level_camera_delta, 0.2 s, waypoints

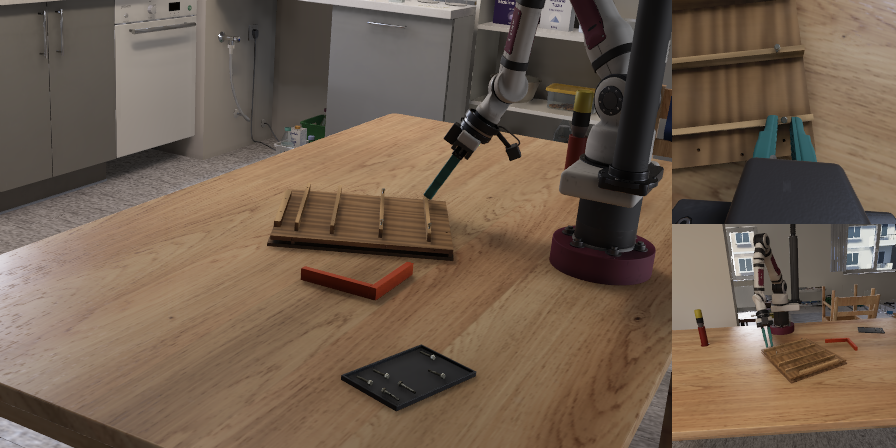R 216 518 1737, -49 87 8, 25 5 97, 13. Camera 567, 2 32 95, 100 -6 0

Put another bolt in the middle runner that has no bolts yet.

R501499499
